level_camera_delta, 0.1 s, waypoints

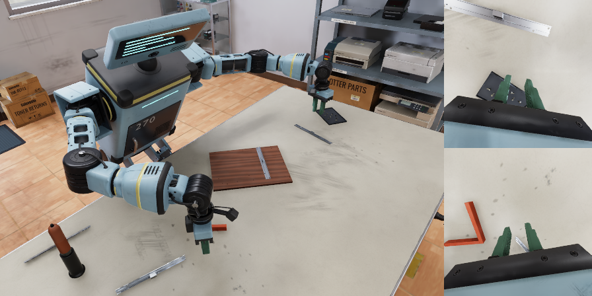R -89 761 581, 0 100 1, 11 1 -99, 30. L 430 792 1373, 0 100 0, -60 0 80, 30. Base. Camera 851, -3 59 81, 100 5 0

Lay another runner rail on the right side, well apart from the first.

R500501500501500501501 L499500500500500500500 B504487500
